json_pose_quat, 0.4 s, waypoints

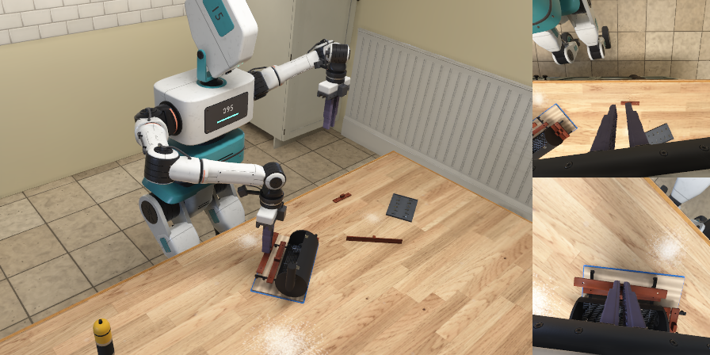R 502 -179 92, 0 -1 -100, -43 90 0, 7. L 369 288 296, 0 0 -100, 0 100 0, 18. Base. Camera 1204 -1067 1094, -53 65 -55, 75 66 6
{"right": {"position": [0.502, -0.179, 0.092], "rotation": [0.003, 0.219, -0.976, 0.003], "gripper": 0.007}, "left": {"position": [0.369, 0.288, 0.296], "rotation": [0.002, -0.002, 1.000, -0.001], "gripper": 0.018}, "base": [0.000, 0.000, 0.000]}

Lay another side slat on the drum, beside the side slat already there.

{"right": {"position": [0.504, -0.172, 0.076], "rotation": [-0.001, 0.235, -0.972, 0.001], "gripper": 0.000}, "left": {"rotation": [0.002, -0.003, 1.000, -0.001]}}
